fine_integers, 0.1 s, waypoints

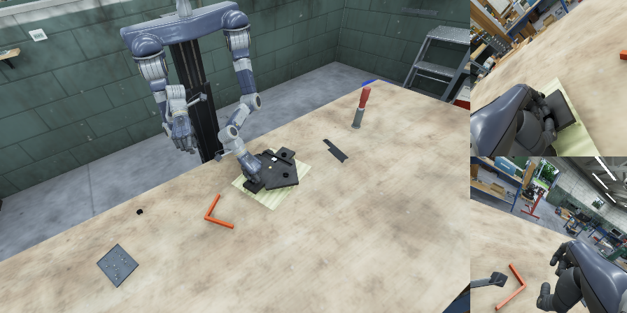R 442 -230 277, 32 0 -95, 86 -42 29, 20, tips 17 22 106, 17 71 108, 6 43 74, -10 40 66, -22 39 59. L 529 -43 53, 6 2 -100, -95 -30 -6, 0, tips 18 -35 106, 19 -55 107, 7 -45 64, -10 -42 57, -22 -41 52. Base. Camera 1101 -364 829, -67 30 -68, 51 85 -12
44235,-23008,27725,24746,15864,4034,2014,1681,2221,10643,1666,7122,10802,626,4346,7423,-965,3995,6583,-2154,3867,5902,52906,-4346,5250,-24902,18307,-548,0,1780,-3549,10638,1882,-5462,10728,666,-4451,6416,-1028,-4188,5743,-2154,-4130,5202,0,0,0

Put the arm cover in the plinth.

44214,-22950,27751,24740,15877,4118,2014,1604,2130,10676,1661,7126,10797,628,4347,7433,-967,3905,6531,-2143,3867,5907,52865,-4319,5269,-24906,18309,-537,0,1780,-3449,10638,1882,-5562,10728,665,-4456,6414,-1046,-4207,5727,-2087,-4115,5209,31,63,4
